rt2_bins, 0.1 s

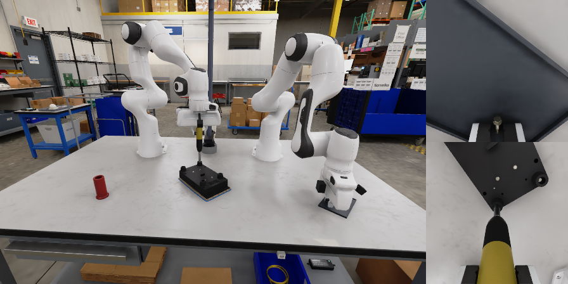R 286 -24 215, 0 0 -100, 17 -99 0, 30. L 509 507 15, 0 0 -100, 99 -12 0, 10. Camera 1169 94 487, -94 -6 -34, -6 100 1

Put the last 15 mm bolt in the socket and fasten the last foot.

0 128 128 128 128 128 128 253 128 128 128 128 128 128 223
